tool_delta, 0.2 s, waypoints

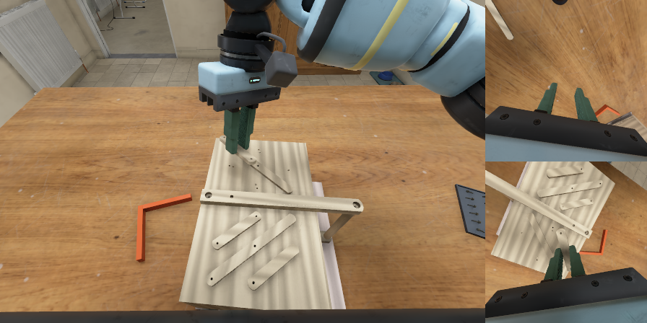R -8 244 233, -8 96 -26, -79 -23 -57, 14. L -581 341 175, 21 98 6, 74 -20 64, 35. Base. Camera 490, 0 78 62, 100 0 0

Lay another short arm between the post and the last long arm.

R502494520514491492486 L522459513505505484495 B500500500
